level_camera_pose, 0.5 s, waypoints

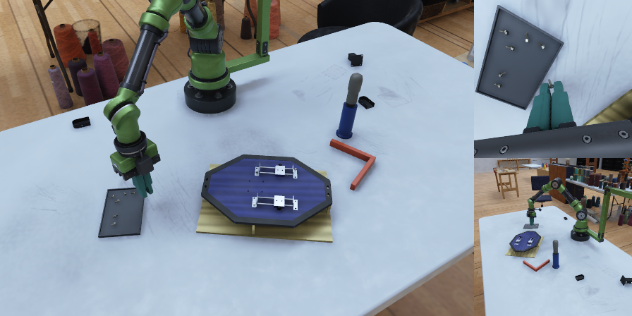R -227 712 657, 6 100 -6, 72 0 69, 6. Camera 768, -1 68 73, 100 1 0
R443678414506600494572500569006

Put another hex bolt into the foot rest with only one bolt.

R454676416502600491598500519004
